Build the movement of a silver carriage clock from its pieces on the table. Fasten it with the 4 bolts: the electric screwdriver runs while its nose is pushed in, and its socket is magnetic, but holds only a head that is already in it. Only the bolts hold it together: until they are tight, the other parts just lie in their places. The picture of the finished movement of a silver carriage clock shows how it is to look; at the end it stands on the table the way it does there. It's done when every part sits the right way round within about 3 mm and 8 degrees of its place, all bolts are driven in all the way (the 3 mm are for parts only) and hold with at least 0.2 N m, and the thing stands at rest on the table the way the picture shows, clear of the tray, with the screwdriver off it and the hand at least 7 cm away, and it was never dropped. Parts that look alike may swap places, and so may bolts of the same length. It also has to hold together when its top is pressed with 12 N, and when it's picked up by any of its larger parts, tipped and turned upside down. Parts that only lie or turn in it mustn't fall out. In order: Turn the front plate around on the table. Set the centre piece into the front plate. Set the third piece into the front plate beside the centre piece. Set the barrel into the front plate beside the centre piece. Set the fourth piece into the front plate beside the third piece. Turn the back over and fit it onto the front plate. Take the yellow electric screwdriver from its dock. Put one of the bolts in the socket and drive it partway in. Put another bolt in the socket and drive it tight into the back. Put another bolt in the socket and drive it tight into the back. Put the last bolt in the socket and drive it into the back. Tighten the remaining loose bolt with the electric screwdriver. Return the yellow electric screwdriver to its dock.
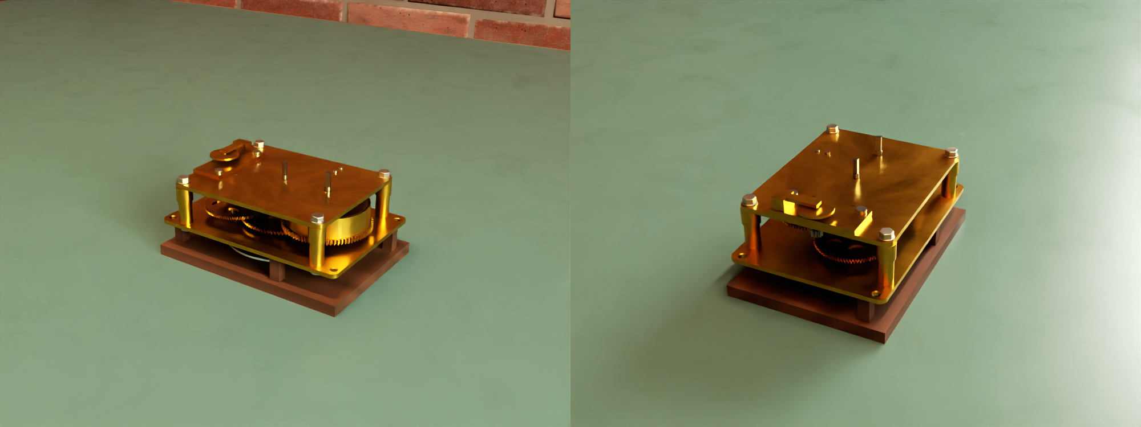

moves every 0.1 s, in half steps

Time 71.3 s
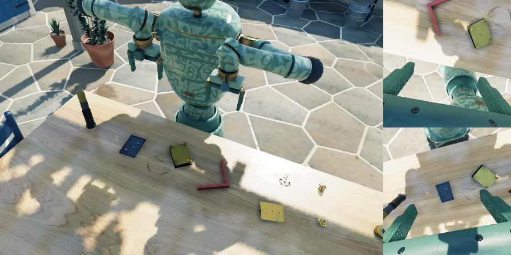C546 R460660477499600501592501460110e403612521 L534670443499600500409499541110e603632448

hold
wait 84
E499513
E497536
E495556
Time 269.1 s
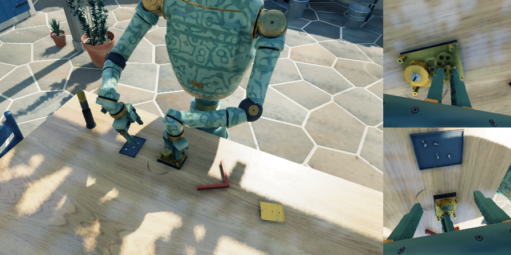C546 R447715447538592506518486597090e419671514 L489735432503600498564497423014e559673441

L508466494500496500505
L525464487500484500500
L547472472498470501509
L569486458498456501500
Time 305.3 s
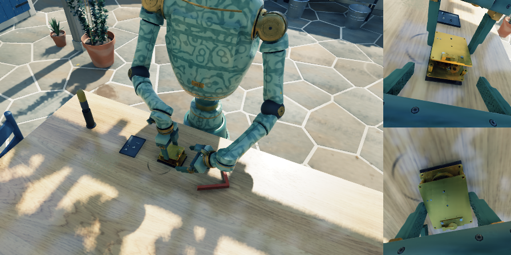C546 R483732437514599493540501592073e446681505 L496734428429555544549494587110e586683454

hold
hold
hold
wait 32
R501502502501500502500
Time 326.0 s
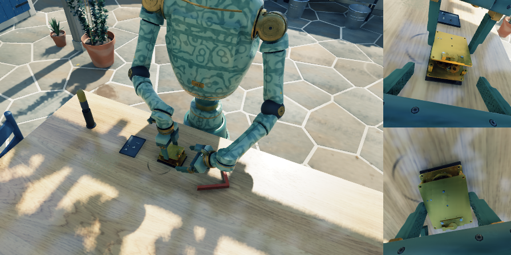C546 R483732437512599494541501591073e446681505 L496734428429555544549494587110e586683454

R500498500499500498500
R500498500498500496500
R500500500
hold
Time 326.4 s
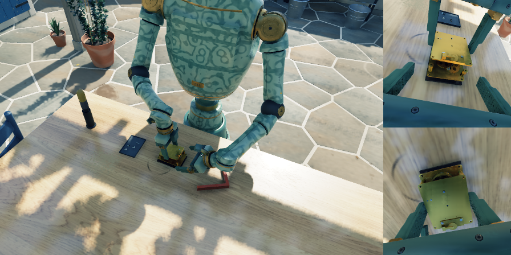C546 R483732437514599493541501591073e445681506 L496734428429555544549494587110e586683454

hold
R501502502
R502502499
hold
hold
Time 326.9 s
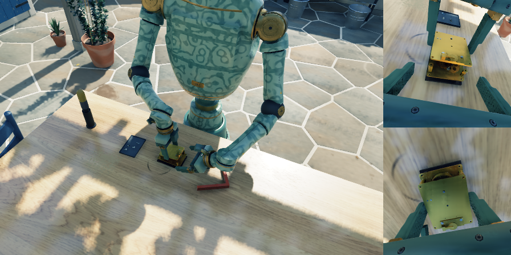C546 R483732437514599493541501591073e446681505 L496734428429555544549494587110e586683454

R503504501
hold
R503504501501500502500
R501500502500500500500
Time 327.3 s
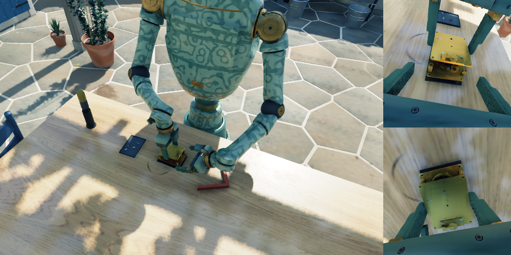C546 R483732437513599493541501591073e446681505 L496734428429555544549494587110e586683454

hold
hold
R500500500
hold
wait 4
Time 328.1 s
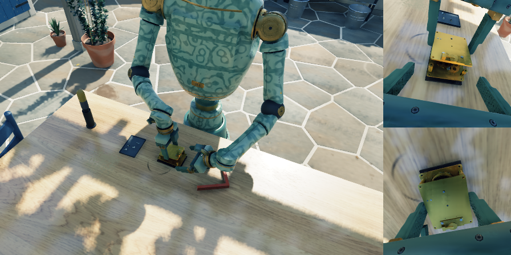C546 R483732437514599493541501591073e445681506 L496734428429555544549494587110e586683454

hold
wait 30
R501500502
hold
R501498502499498498500
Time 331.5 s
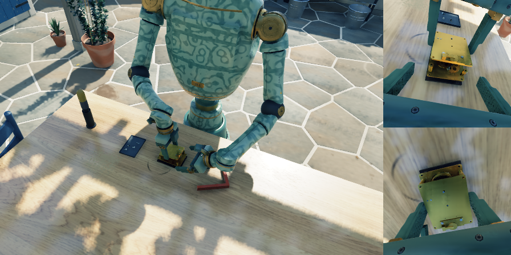C546 R483732437514599493541501591073e445681506 L496734428429555544549494587110e586683454

hold
R500496500
R500498500497500499500
hold
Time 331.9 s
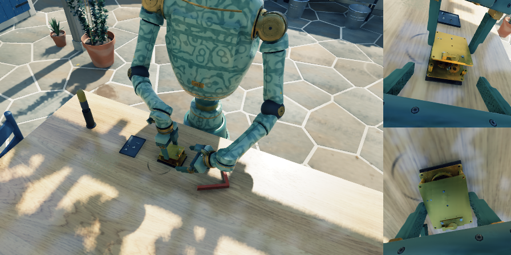C546 R483732437515599492540501592073e445681506 L496734428429555544549494587110e586683454

hold
R502500499
hold
R502500499
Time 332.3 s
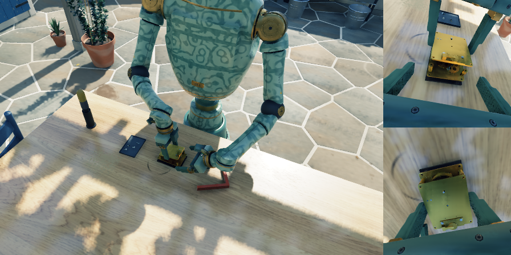C546 R483733437515599491540502592073e445682506 L496734428429555544549494587110e586683454

R504500498
hold
R503500501
R501500502500500500500
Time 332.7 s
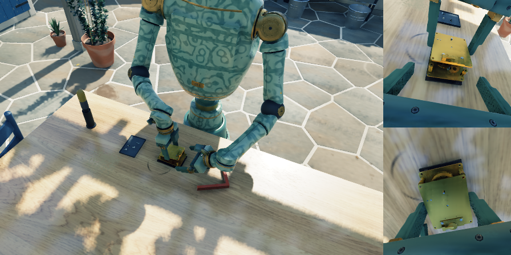C546 R483733437515599491540502592073e445682506 L496734428429555544549494587110e586683454

R499502503502500504500
R500502500503500507500
R500502500504500509500
R500500500504500509500
